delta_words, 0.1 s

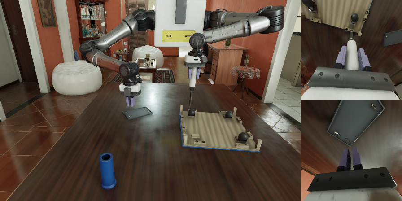R -99 379 864, 2 100 0, 97 -2 -24, 9. L 221 248 921, -1 100 -3, -100 -1 1, 30. Base. Camera 466, 0 39 92, 100 -1 0

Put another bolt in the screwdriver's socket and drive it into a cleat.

R left 9 down 5 away 11 tipnear 10 ccw 13 tipleft 1 open 1 L left 1 down 11 close 29 B500500500
